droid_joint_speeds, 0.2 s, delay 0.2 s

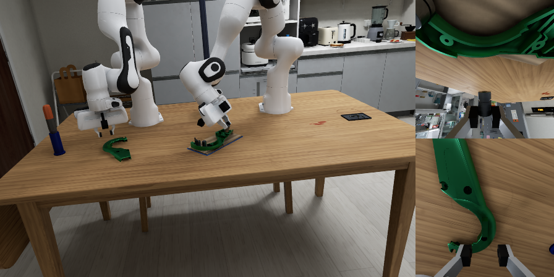R joints 38 6 -53 163 21 13 -53, 392 -486 82, 1 0 -100, 30 -95 0, 34. L joints 41 27 7 119 -46 58 -38, 474 21 100, 28 52 -81, -87 49 1, 17. Camera 1608 -130 519, -92 6 -38, 9 99 -7

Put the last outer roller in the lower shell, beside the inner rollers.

[0.00, 0.00, 0.00, 0.00, 0.00, 0.00, 0.00, 0.57, 0.43, 0.26, -0.03, -0.39, -0.36, 0.41, -0.03, 1.00]
